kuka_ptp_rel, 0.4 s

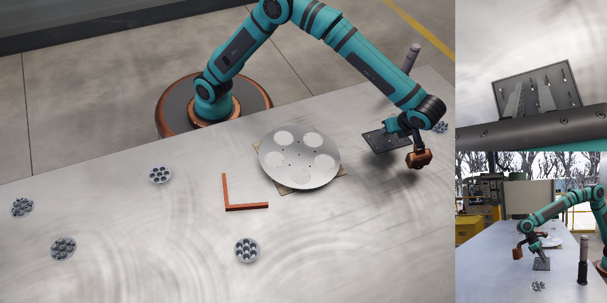R joints -52 26 86 17 92 34, 465 628 30, -47 -13 -88, -26 97 0, 21. Base. Camera 1384 87 1046, -63 -1 -78, -2 100 0

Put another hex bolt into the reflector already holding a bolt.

PTP_REL {A1 -0.01, A2 -0.03, A3 0.11, A4 0.04, A5 -0.12, A6 -0.05}
